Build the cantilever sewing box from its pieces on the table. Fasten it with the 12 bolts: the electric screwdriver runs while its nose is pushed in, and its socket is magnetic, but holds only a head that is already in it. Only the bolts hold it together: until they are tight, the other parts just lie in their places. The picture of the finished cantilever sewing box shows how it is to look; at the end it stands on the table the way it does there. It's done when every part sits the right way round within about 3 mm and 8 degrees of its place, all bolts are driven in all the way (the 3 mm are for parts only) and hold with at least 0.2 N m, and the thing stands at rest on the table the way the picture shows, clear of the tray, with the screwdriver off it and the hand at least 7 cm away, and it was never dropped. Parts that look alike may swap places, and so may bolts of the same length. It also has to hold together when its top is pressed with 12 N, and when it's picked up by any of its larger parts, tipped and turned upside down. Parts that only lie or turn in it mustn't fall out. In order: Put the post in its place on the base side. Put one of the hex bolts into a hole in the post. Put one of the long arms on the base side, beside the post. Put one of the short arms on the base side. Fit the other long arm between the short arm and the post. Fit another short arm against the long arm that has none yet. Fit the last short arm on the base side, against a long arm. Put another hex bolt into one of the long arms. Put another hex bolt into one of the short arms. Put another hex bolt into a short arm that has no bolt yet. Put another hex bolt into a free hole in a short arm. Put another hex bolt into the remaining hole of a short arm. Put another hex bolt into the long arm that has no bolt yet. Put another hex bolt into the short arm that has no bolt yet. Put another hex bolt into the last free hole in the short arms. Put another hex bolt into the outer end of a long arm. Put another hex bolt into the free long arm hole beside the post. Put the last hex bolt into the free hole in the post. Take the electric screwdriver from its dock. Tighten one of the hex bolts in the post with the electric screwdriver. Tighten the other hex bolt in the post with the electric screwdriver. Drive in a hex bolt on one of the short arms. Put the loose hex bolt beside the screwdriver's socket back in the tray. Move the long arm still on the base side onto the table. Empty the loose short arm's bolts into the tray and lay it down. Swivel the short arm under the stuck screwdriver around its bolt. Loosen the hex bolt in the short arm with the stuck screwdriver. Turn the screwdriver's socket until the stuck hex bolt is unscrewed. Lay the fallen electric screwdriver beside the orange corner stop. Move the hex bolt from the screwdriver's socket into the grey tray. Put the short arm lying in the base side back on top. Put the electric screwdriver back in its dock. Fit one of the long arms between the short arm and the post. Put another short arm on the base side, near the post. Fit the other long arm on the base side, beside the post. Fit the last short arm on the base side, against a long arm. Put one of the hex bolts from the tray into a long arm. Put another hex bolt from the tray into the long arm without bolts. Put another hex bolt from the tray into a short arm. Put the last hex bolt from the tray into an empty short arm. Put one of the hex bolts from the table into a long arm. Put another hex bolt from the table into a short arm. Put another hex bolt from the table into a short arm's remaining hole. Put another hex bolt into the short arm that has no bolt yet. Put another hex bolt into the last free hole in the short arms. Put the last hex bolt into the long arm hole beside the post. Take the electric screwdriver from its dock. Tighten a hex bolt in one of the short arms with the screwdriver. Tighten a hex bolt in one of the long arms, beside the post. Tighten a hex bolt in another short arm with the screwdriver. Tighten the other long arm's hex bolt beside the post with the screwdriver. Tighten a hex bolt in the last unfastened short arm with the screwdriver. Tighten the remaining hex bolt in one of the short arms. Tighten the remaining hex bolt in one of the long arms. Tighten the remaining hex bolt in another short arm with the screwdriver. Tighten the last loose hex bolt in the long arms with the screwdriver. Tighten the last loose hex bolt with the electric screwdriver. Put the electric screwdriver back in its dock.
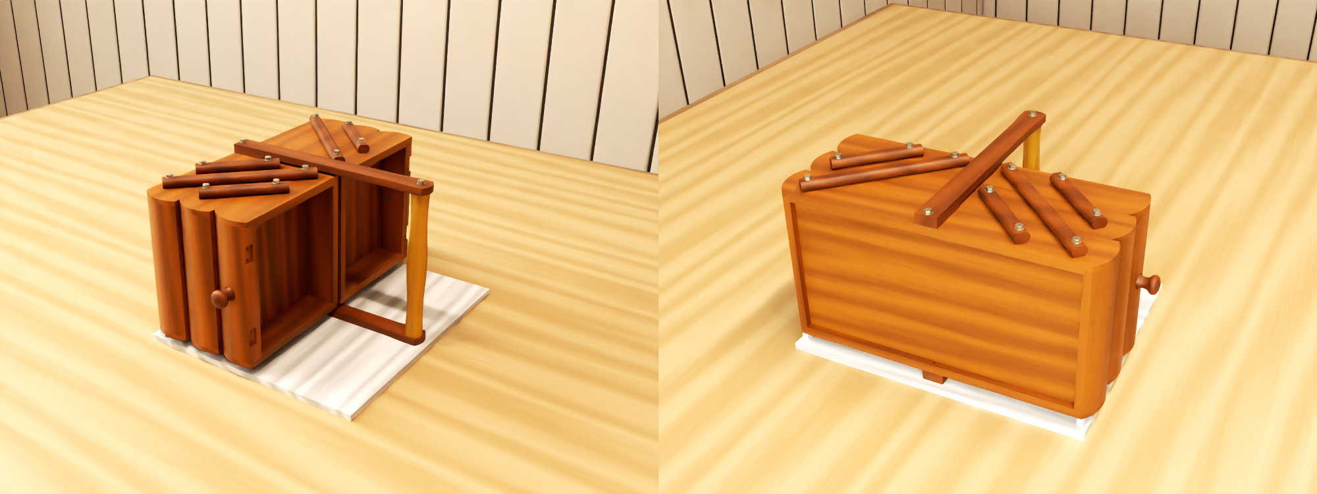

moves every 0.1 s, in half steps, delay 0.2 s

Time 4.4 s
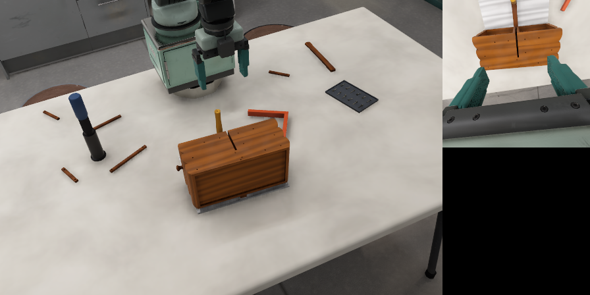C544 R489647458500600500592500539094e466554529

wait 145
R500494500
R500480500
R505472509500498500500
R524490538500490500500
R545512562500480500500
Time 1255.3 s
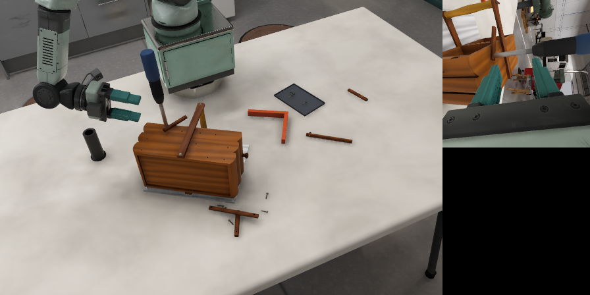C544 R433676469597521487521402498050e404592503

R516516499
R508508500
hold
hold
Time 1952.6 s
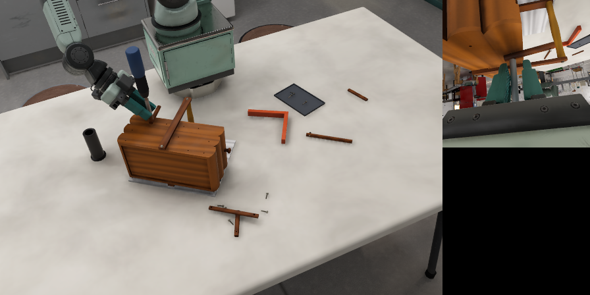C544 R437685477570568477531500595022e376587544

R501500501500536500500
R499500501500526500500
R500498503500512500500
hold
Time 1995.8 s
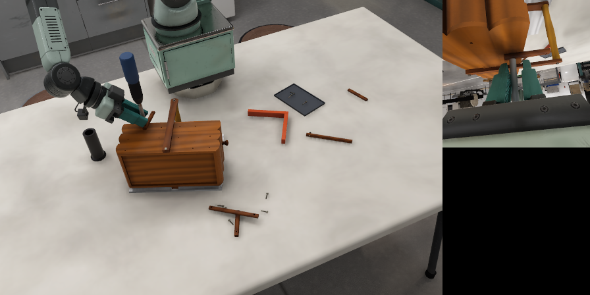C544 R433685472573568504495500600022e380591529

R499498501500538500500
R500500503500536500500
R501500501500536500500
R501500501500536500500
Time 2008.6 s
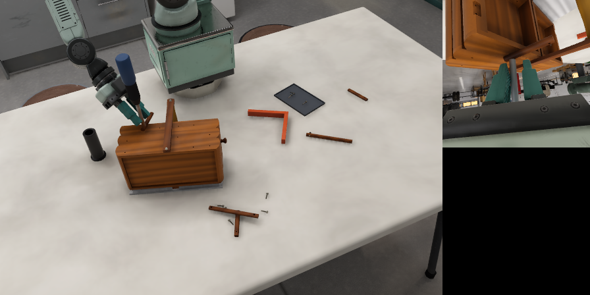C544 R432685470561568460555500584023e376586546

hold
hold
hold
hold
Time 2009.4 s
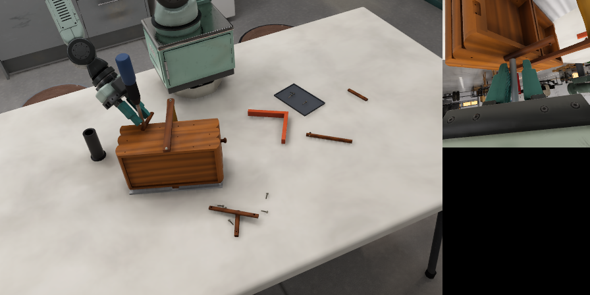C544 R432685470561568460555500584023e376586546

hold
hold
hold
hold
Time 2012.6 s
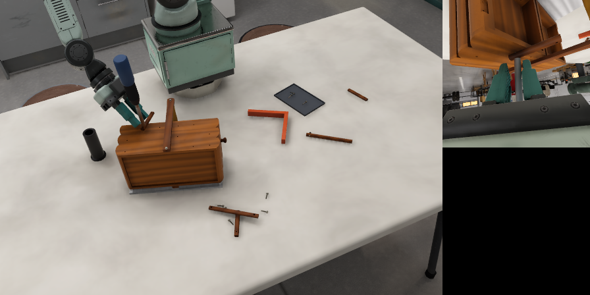C544 R431685469561568460555500584022e376586546

hold
hold
hold
hold
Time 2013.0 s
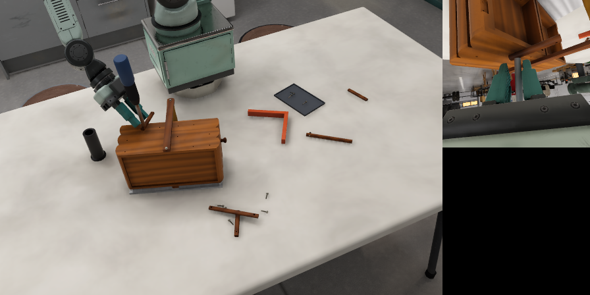C544 R431685469561568460555500584022e376586546

hold
hold
hold
hold
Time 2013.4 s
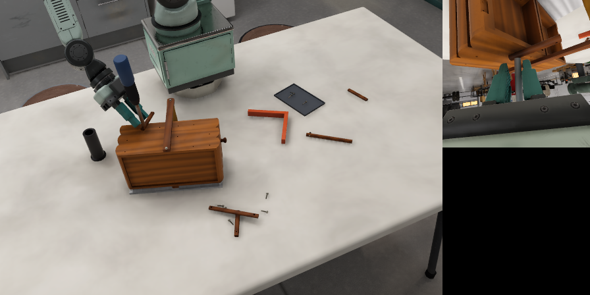C544 R431685469561568460555500584022e376586546

hold
hold
hold
hold
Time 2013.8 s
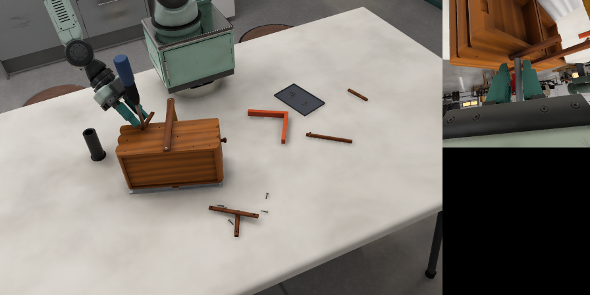C544 R431685469561568460555500584022e376586546

hold
hold
hold
hold
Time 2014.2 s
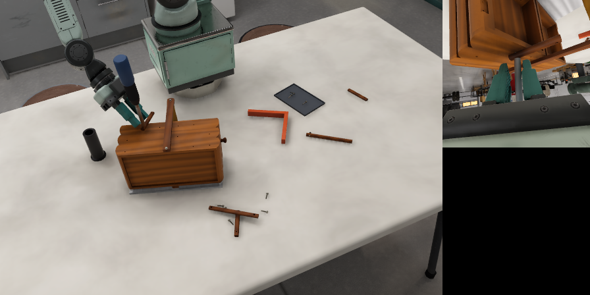C544 R431685469561568460555500584022e376586546

hold
hold
hold
hold
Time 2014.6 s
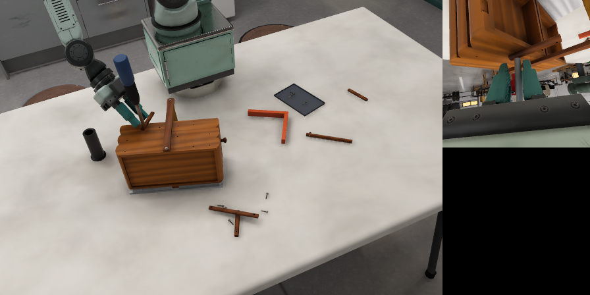C544 R431685469561568460555500584022e376586546

hold
hold
hold
hold
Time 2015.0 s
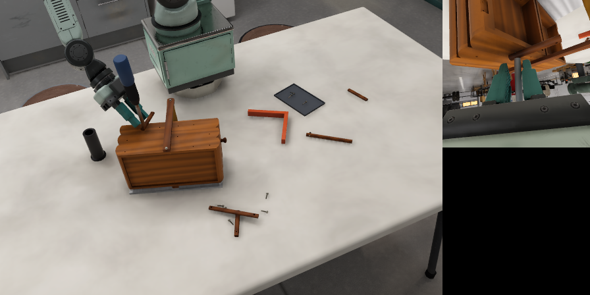C544 R431685469561568460555500584022e376586546

hold
hold
hold
hold
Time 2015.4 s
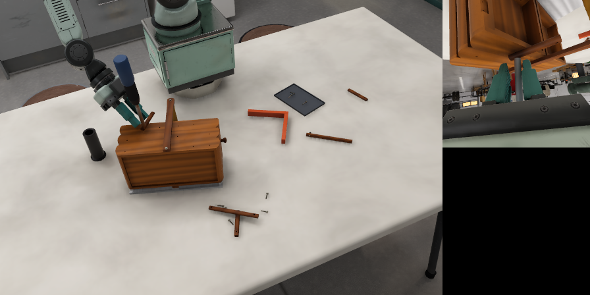C544 R431685469561568460555500584022e376586546

hold
hold
hold
hold
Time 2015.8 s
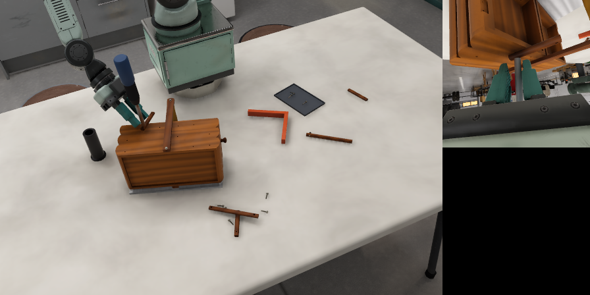C544 R431685469561568460555500584022e376586546

hold
hold
hold
hold
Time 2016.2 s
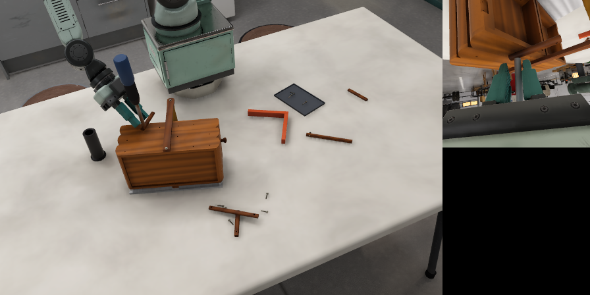C544 R431685469561568460555500584022e376586546

hold
hold
hold
hold
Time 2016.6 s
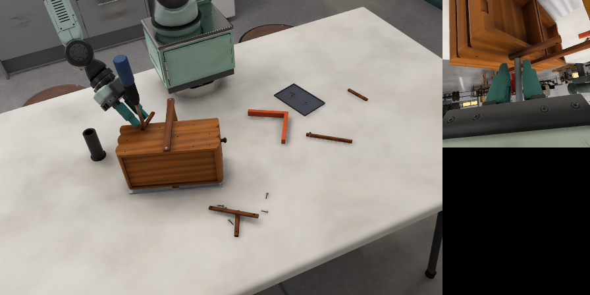C544 R431685469561568460555500584022e376586546

hold
hold
hold
hold
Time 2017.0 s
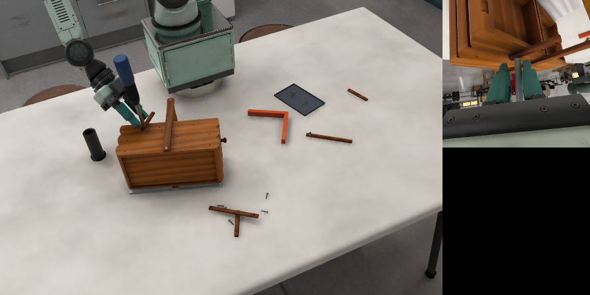C544 R431685469561568460555500584022e376586546

hold
hold
R497502506505500506500
R495504510509500513500
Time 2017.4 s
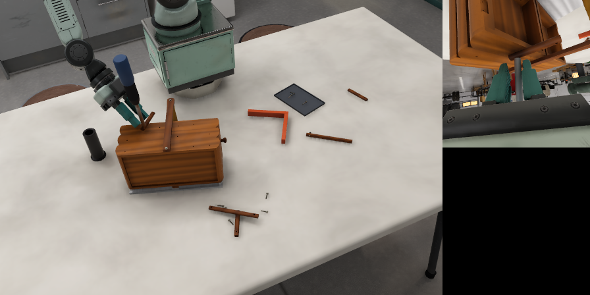C544 R431685469561568460555500584022e376586546

R496504507508500512500
hold
hold
hold
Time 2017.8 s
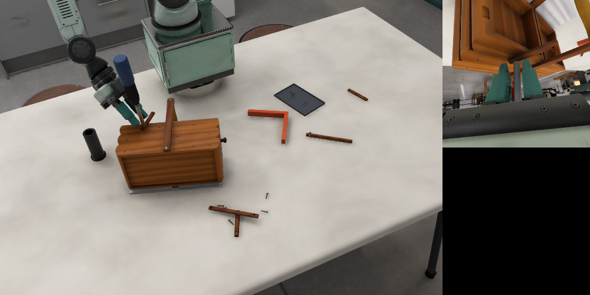C544 R430686470556574464555500584022e381580543

Re494506505
R501500501500500500478
R500500500
hold
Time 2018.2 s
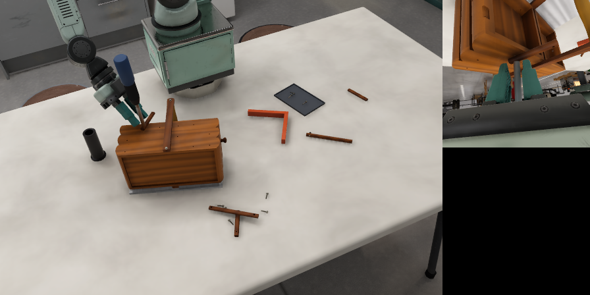C544 R431686470556574464555500584022e381581543

R500500500
hold
hold
hold
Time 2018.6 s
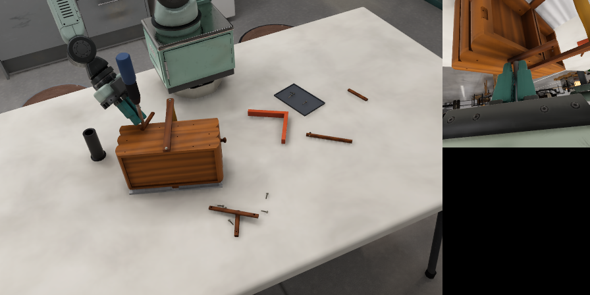C544 R430686470556574464555499583010e381581543

hold
hold
hold
hold
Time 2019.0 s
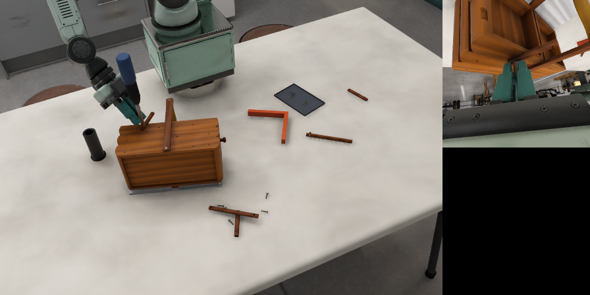C544 R430686470556574464555499584010e381581543

hold
hold
hold
R506498500497490500500
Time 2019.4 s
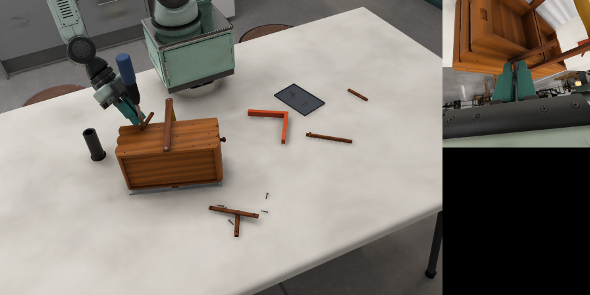C544 R430686470556575464555499583010e381581543

R504498502499478499500
R504498499497472500500
R504498499500470500500
R504498499500470500500
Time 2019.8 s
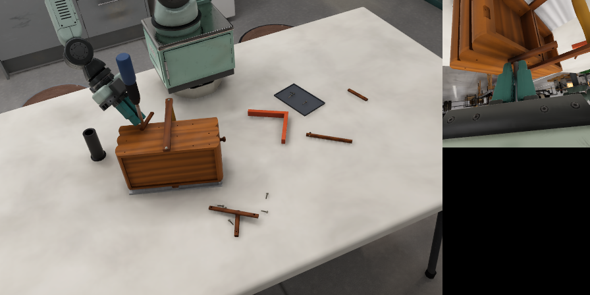C544 R430686470560574470545500589010e381582541

R504498499497470500500
R504500499499472499500
R504500499499470499500
R504500499497480500500
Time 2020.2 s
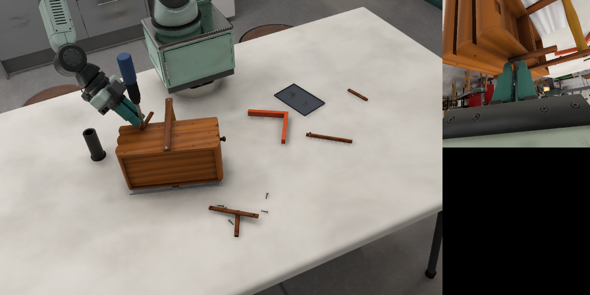C544 R430686470565574484525499597010e382584535

hold
hold
hold
Re490510507
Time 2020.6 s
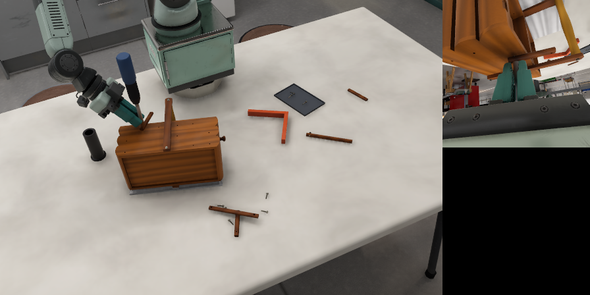C544 R430686470566574489517500599011e382585534

hold
hold
R504498502499494499500
R504500502499482499500
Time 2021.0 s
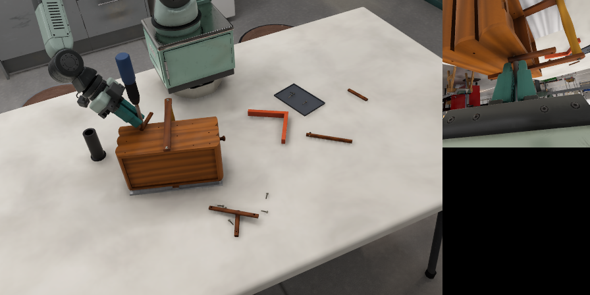C544 R430686470566574489517499599011e381586534

R504498502499474499500
R503498500500470500500
R504500499497472500500
R504500499497472500500
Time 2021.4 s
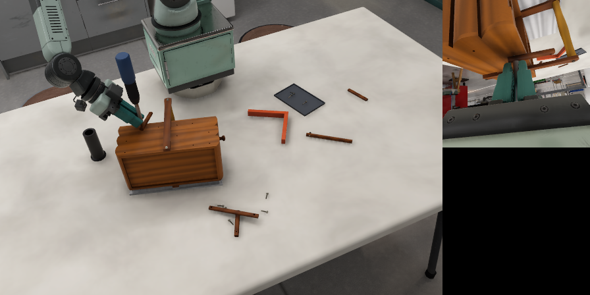C544 R430686470567574501501498600010e382588530

R504500499497472500500
R504500499496472498500
R504500499496476498500
hold
